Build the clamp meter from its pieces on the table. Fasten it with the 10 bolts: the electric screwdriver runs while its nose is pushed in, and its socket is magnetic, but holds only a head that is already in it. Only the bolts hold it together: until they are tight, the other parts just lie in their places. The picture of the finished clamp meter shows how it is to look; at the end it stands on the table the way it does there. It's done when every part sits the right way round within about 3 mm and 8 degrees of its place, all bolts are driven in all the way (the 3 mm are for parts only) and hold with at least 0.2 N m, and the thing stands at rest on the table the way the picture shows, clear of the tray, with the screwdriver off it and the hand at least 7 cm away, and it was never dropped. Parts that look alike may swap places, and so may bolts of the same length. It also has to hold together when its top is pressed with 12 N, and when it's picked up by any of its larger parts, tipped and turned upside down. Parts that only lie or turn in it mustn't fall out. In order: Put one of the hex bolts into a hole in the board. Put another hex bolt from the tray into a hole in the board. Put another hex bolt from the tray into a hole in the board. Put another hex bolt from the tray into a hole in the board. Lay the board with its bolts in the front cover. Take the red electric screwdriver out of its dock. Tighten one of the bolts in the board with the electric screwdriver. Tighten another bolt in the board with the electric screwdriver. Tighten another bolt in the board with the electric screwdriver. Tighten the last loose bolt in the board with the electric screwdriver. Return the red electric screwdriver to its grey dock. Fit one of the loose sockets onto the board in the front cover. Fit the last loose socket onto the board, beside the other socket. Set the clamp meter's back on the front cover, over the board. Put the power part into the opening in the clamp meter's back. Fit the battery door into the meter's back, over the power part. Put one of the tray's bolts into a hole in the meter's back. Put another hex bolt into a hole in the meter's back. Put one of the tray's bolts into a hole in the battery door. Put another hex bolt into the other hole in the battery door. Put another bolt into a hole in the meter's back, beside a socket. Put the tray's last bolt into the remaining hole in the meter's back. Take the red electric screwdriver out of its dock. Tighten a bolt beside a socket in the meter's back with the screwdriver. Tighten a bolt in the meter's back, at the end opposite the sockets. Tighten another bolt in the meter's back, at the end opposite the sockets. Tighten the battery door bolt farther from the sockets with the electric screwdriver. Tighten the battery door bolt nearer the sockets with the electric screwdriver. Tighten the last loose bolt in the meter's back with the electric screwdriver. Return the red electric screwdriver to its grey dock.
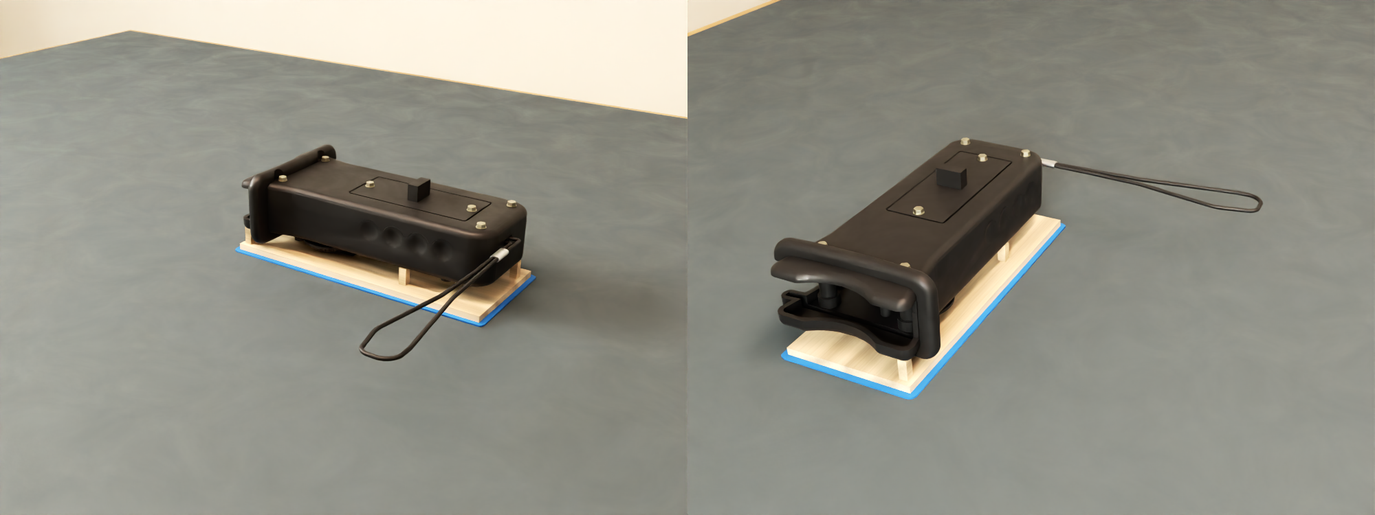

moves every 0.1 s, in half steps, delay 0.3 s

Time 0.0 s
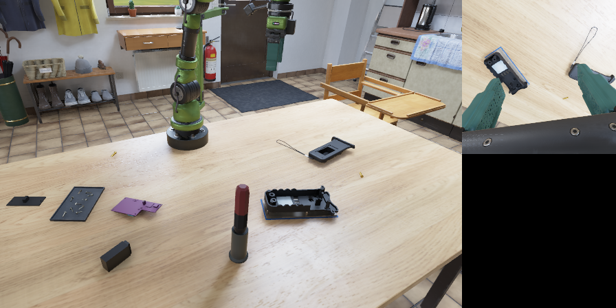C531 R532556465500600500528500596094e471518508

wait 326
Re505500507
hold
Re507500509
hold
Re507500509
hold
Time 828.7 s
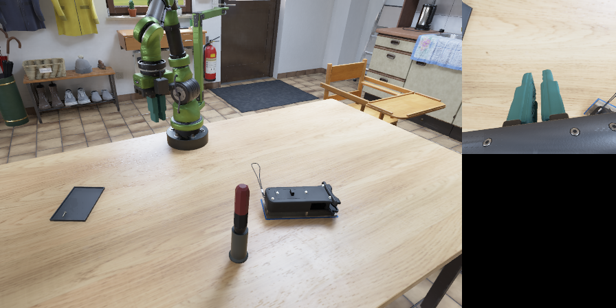C531 R450590439500600500572500569012e447517515

R500504500502500500500
R500510500504498499500e505500491
R502512500506498499500
R502514502506500499500e516498485
R500514502506500499500e516500487
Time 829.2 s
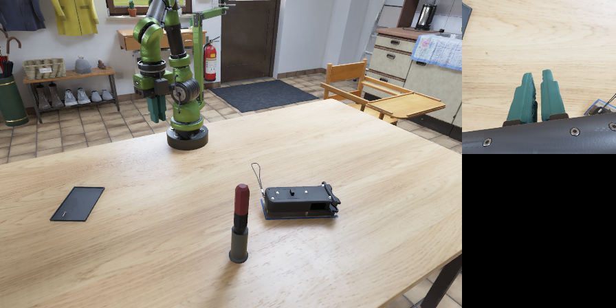C531 R450591439501600502572498569012e448517514

R500514500506500499500e522498486
R500510500e531498489
R500504500e534498495
R498500500e534500497
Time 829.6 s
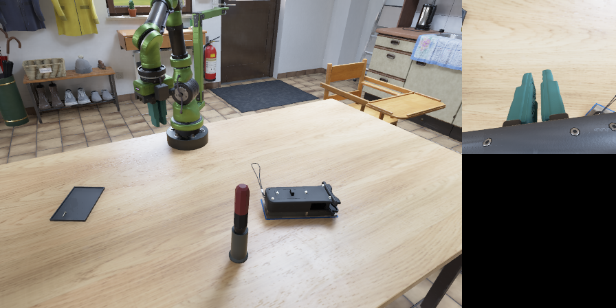C531 R451594439501600506572495569012e451517511

R500494498498500500500e535500501
R498488498496500501500e533500507
R500486500494500501500e528500514
R502486500492500501500e525500514
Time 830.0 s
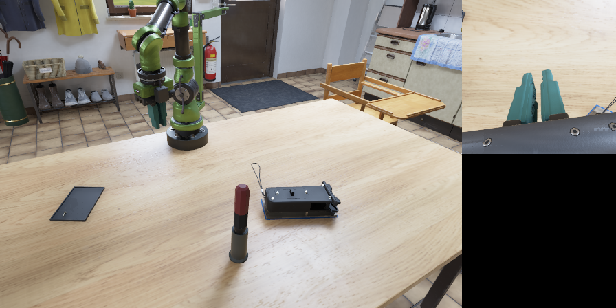C531 R450594439501600507572494569012e458517510

R498486498494502501500
R500488498496500501500
R500492500
R500498500498500500500
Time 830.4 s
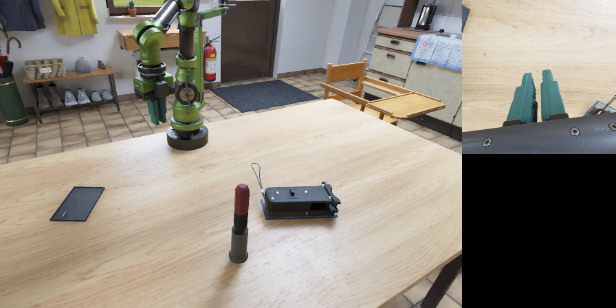C531 R451591438501600502572498569012e464517512

hold
hold
hold
hold
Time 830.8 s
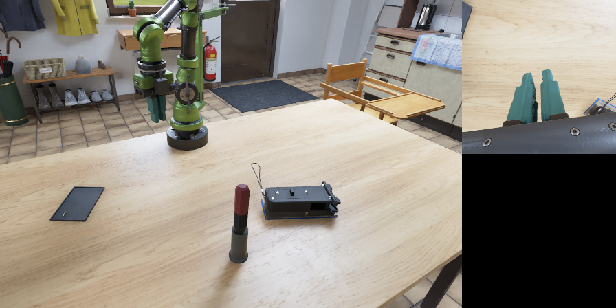C531 R450590438500600500572500569012e467517513

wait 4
R498500498
R489508494497504496500
R477518485495510495500
R462528476491514491500
R450534465488518490500
R439542457484524488500
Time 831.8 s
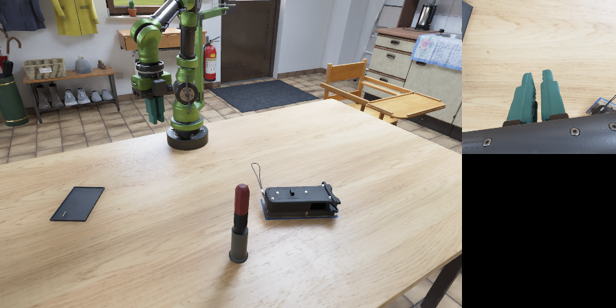C531 R449591437502600499574499568012e466517512

R429548450482526489500e417512477
R425550451480526489500
R426548453480528491500
R422548456478530491500e419526488
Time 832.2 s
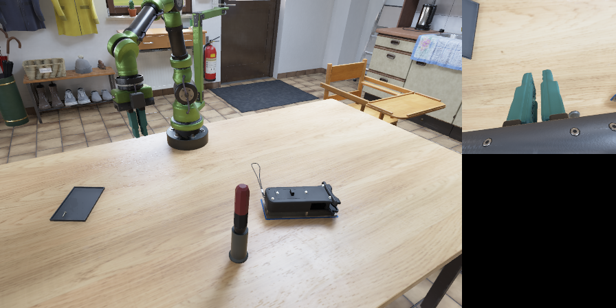C531 R437600429509599488583499555012e451517508

R422546456476528492500
R422544456477528494500
R424546453477528496500
R422548454477528496500
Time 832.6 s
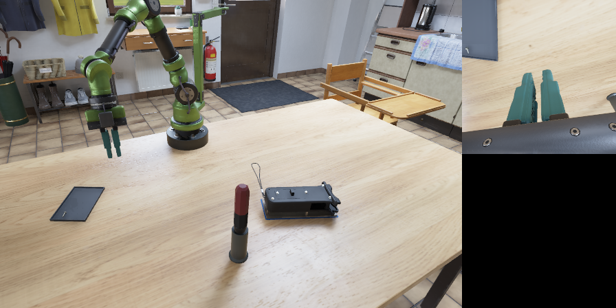C531 R420611419513595472593498537012e433522504

R418550456475530496500
R420548458475530498500
R425548459478528499500
R440548467482522501500
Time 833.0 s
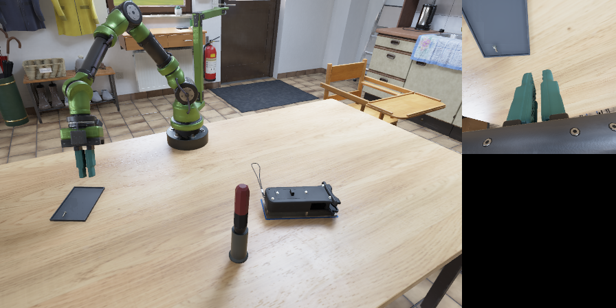C531 R403622409509588454599498516012e418530500

R456550479486516502500
R476544490
R491534497
R498518500
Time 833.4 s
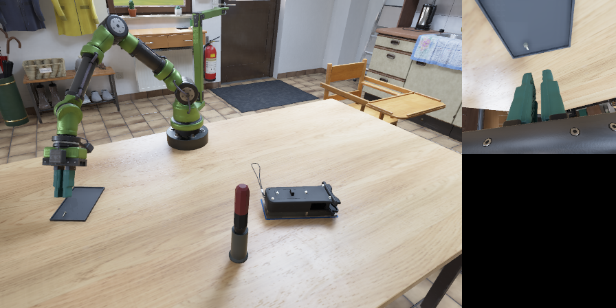C531 R389633401500580441600498498012e407539496

hold
hold
hold
hold
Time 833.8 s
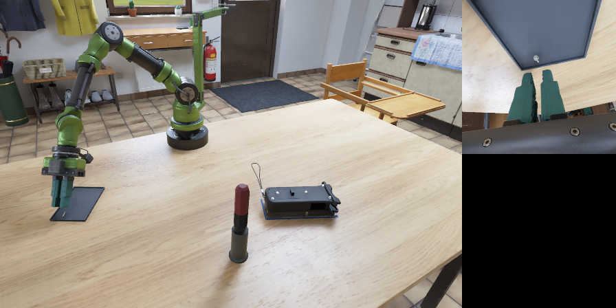C531 R387639400498579439600499496012e403544494

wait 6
R500502500
R500514500500496500500
R500528498500492500500
R502528498500494500500
R502522498500496500500
R500514500
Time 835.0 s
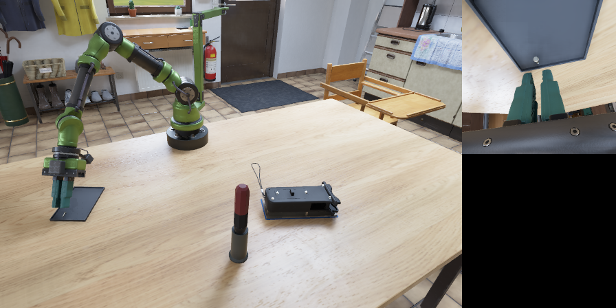C531 R387641400499579439600499497012e403545494

hold
hold
R500502500500500500488
hold
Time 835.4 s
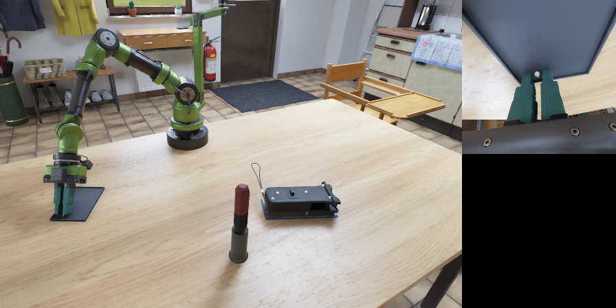C531 R387645400501579439600499501012e400549493

hold
hold
hold
hold
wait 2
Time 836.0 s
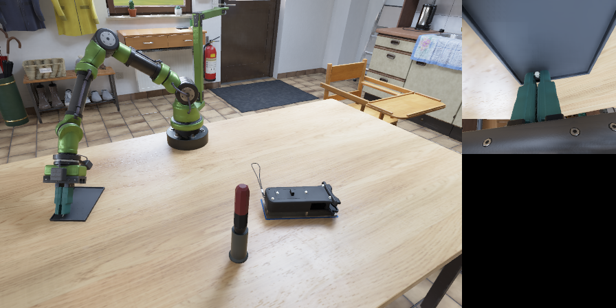C531 R387645400501579439600499501006e400549493

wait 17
R502496500
R502482502
R509466505504496501500
R527456514513488506500
R546452525522482511500
R560450537530476513500e563442502
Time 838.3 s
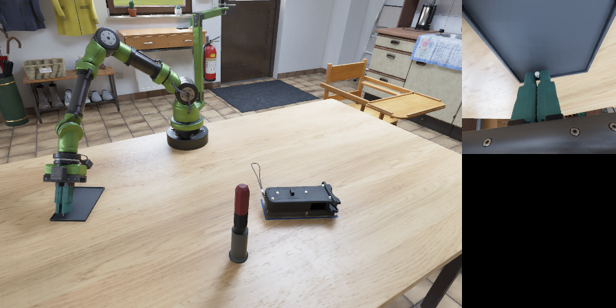C531 R387644400501579439600499501006e400548493

R568446544535472515500e554450512
R572444545535470515500e545460517
R572444543532472513500e541466516
R570446544530474513500
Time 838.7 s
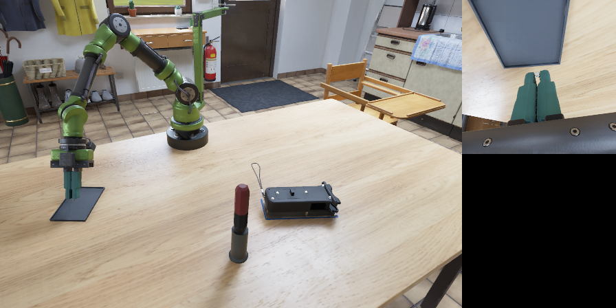C531 R396633405502588452599505514006e411537494

R570444544528474512500
R572442543528474508500
R572442545523478506500
R570442548517480503500
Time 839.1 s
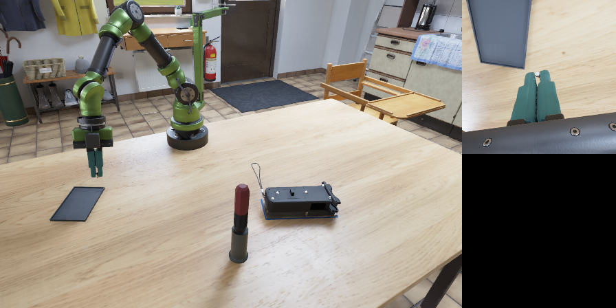C531 R412621415500597475593510536006e422528498

R567444550512482498500
R567444552510484496500
R569446554510482496500
R575448549510478498500e654492524
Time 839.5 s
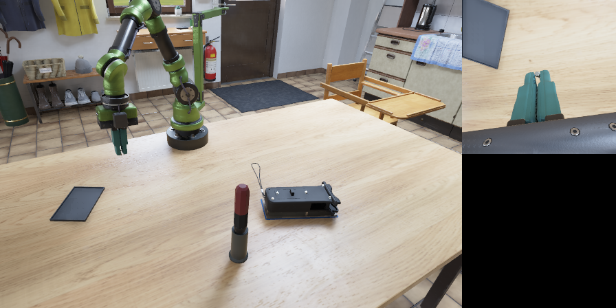C531 R427608425497599490584508553006e436521503

R579458540510470500500
R585474527511456504500
R585492513511448506500
R578506496511446508500
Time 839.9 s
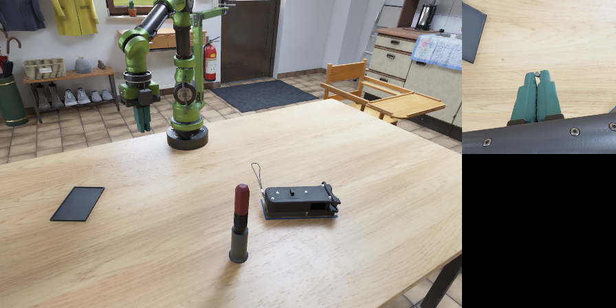C531 R442595437499600497576503565006e464517510

R567516485507448509500
R551518480503456508500e480498479
R543520477501462508500
R541522477501462508500
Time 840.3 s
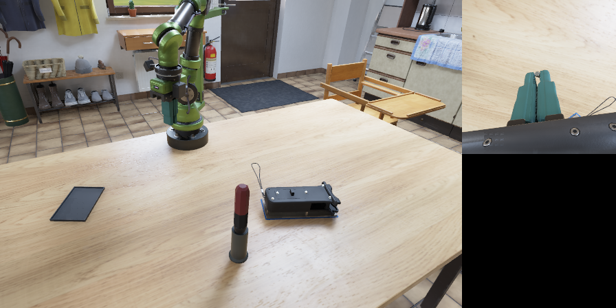C531 R460593440494600504547500588006e472518513

R552528472502454510500
R560532468500448512500
R560532470498446512500
R563530474498444510500
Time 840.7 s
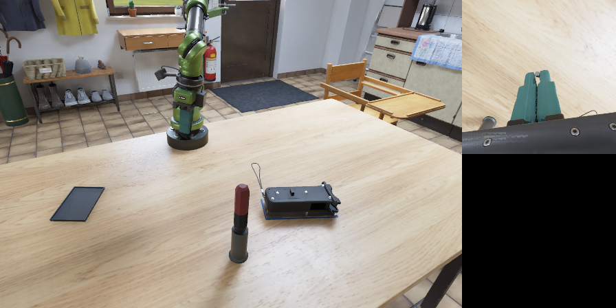C531 R472598434485599502513500599006e478520507

R563528478498444510500
R564526482496446511500
R565526486494446511500
R565526488491444509500
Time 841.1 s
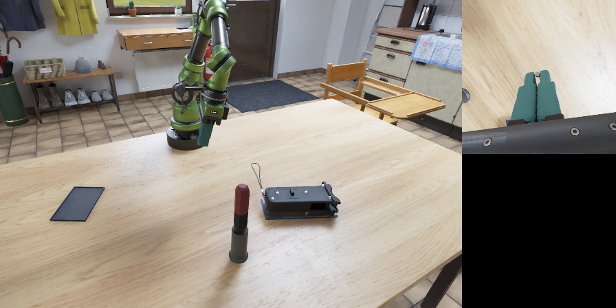C531 R484604429477597495476500597006e486522505

R565524488491444509500
R563524488489446508500e520508511
R565524488489446508500
R563524488489446506500
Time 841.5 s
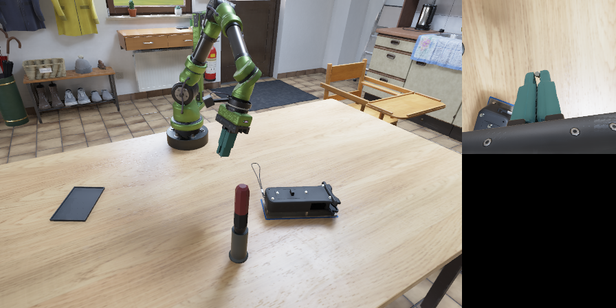C531 R498610425474594480438500578006e492525505

R565526488488446504500
R563528490488444504500
R561528490488446502500
R557528491488450500500
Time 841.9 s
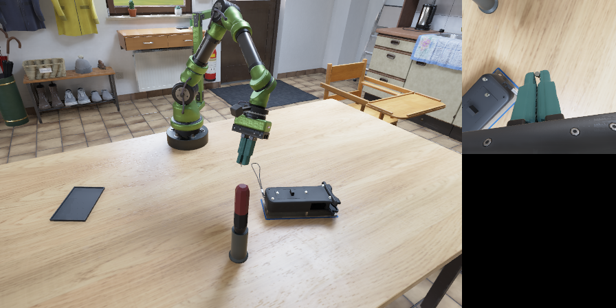C531 R512615422480591462411500546006e496527507

R550534494490456500500
R538538498492468499500
R518538499496484501500
R504530499
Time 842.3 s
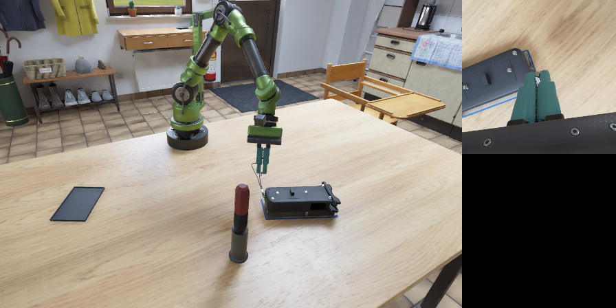C531 R526622420497586449400500507006e498528506

R500516500
hold
hold
R500500500
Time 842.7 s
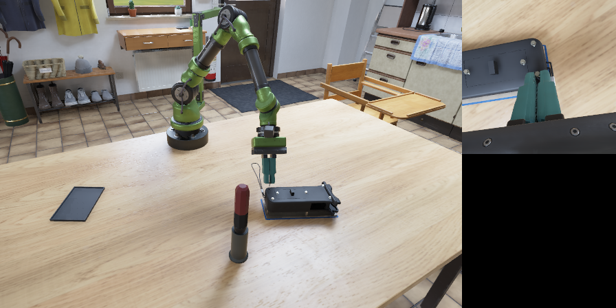C531 R531630420504584446400500492006e502531503

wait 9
R500504500
R500508500
R500508500
R500506500
